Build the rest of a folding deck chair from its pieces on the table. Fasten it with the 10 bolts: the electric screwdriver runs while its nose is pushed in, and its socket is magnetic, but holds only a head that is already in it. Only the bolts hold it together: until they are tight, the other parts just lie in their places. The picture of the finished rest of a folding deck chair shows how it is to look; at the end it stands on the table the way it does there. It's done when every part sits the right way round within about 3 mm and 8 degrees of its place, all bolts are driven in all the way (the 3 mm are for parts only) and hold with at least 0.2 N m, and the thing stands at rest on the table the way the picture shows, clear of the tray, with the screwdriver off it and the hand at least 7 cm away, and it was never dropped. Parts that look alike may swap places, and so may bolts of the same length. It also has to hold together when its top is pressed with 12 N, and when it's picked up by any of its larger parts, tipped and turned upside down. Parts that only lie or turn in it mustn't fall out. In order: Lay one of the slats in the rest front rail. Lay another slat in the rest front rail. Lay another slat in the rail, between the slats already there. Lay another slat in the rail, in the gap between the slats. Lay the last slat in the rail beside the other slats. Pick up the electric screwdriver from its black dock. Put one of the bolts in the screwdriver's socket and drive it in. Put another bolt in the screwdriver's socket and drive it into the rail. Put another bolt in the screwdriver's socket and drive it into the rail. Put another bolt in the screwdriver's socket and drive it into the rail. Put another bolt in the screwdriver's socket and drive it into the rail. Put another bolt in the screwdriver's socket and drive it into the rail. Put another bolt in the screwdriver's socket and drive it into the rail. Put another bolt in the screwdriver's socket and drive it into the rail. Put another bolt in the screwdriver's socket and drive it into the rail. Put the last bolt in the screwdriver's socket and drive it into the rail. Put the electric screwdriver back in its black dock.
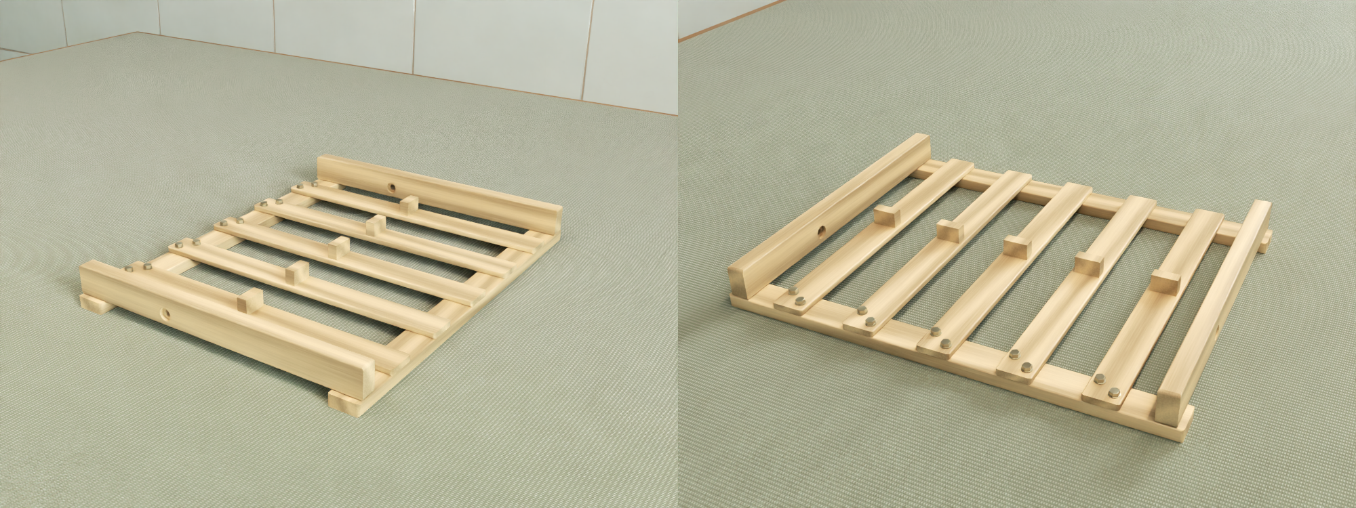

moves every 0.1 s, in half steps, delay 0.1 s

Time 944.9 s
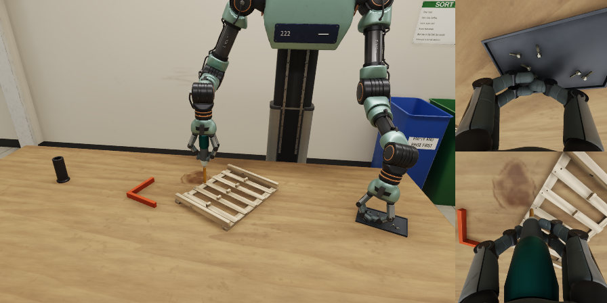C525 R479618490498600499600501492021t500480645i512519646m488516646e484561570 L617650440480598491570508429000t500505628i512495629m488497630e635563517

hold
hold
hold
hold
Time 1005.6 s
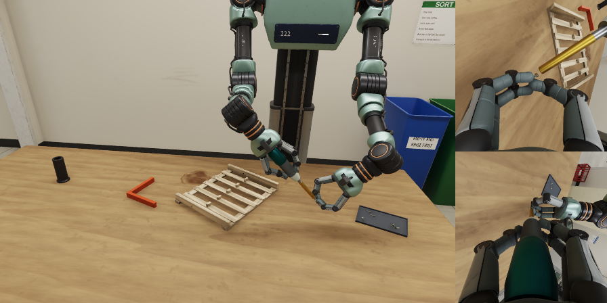C525 R546604439567573488574434507021t500480645i512519646m488517646e516561526 L571631437431571511455446571000t500505628i512495629m488496630e624557504

hold
hold
L500498502
L500500502
L500498502
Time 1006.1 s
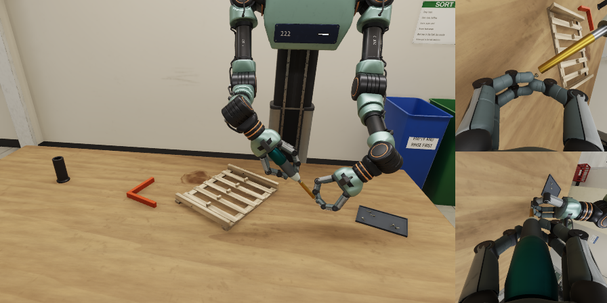C525 R546604439567573488574434508021t500480645i512519646m488517646e516561526 L571631437431571511455446571000t500505628i512495629m488496630e624557505

hold
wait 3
L500496502
L498494498
L497492496
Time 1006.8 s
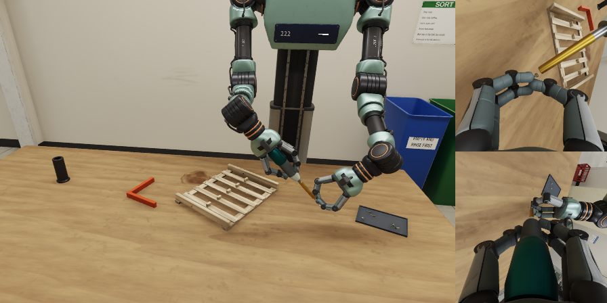C525 R546604439567573488574434508021t500480645i512519646m488517646e516561526 L571631437431571511455446571000t500505628i512495629m488496630e624557504

L496492499
L496492503
L496492503
L496494503
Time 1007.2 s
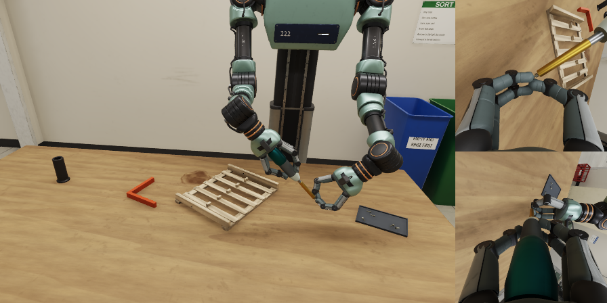C525 R546604439567573488574434507021t500480645i512519646m488517646e516561526 L570630436431571511455446571000t500505628i512495629m488496630e623556504

L497496505
Rt500522491 L497496505
L498494502
L498496502
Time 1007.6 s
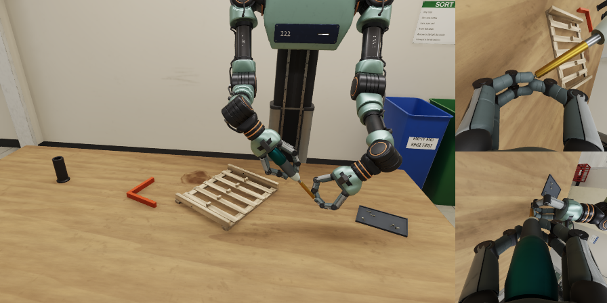C525 R546604439567573488574434507021t500480645i512519646m488517646e516561526 L569630437431571511455446571000t500505628i512495630m488496630e623557504

hold
hold
hold
hold
hold
hold
hold
hold
hold
hold
hold
hold
Ri500482492
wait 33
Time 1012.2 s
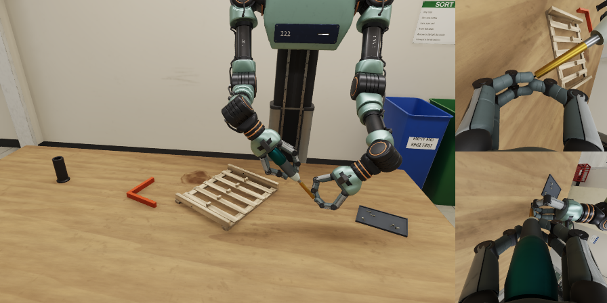C525 R546604439567574488575434507021t500480646i512519646m488517646e516561526 L569630436431571511455446571000t500505628i512495630m488496630e623557504

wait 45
Lt500501500i500499500m500499500
Lt500505501i500495501m500495500
Lt500508501i500493501m500492500
Lt500507501i500494501m500493500
Lt500506500
Lt500504500i500498500
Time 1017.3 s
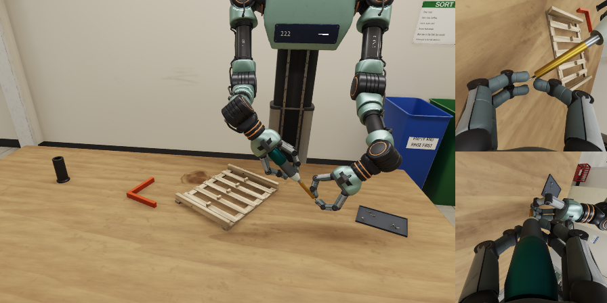C525 R546604439567574488575434508021t500480646i512519646m488517646e516561526 L569630437431571511455446571007t500513629i512489631m488489630e623557504

Lt500501500
Lt500499500m500499500
hold
L504496501
R498494502 L511490502500500498500
R494492503 L520484501499500496500
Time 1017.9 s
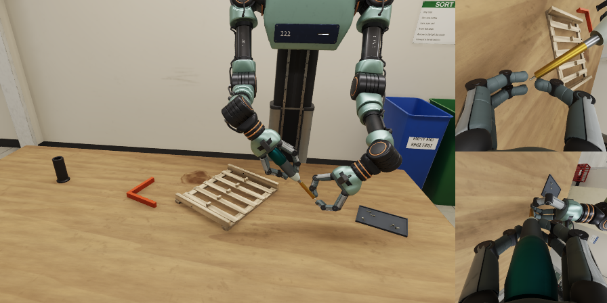C525 R546604439567573488574434508021t500480646i512519646m488517646e516561526 L569630437431571511455446571009t500514629i512488631m488488630e623557504

R489488508500500502500 L535484504496500490500
R482482515501500504500 L553488504493498483500
R471480531501502508500 L568498509491498471500
R459482547502502512500 L577508512488498461500
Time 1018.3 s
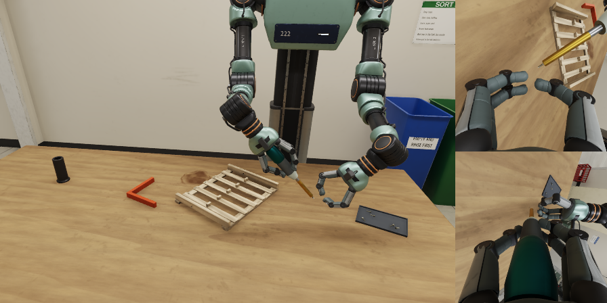C525 R545603440566574488575434507021t500480646i512519646m488517646e515561527 L574627436434575509453449572009t500514629i512488631m488487630e626559509

R450488565505502517500 L585518515486500454500
R447494575505502521500 L588522516486500452500
R445498584508502525500 L592524516486498450500
R445500586508502525500 L590524516486498450500
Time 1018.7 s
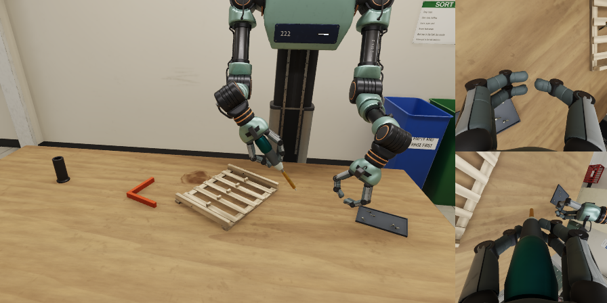C525 R534601452557582489582444504021t500480645i512519646m488517646e512565537 L594631439461592501440474575009t500514629i512487631m488487630e628563518

R443502588506504525500 L590526516486498450500
R443504588506504525500 L585526515488500451500
R447504586506504525500 L573524512489500457500
R449504585506502525500 L556520509490500465500
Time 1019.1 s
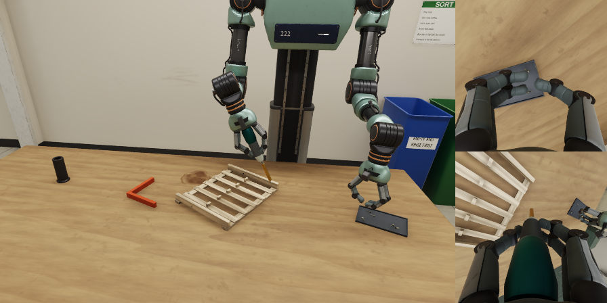C525 R523602470541591491591459500021t500480645i512519646m488517646e508568552 L613637441495599491435503576009t500514629i512487631m488487630e628566526

R447506586506502527500 L539516506494500477500
R447508586506504527500 L523510504498500486500
R447510586506504527500 L511504502
R449512585506504525500
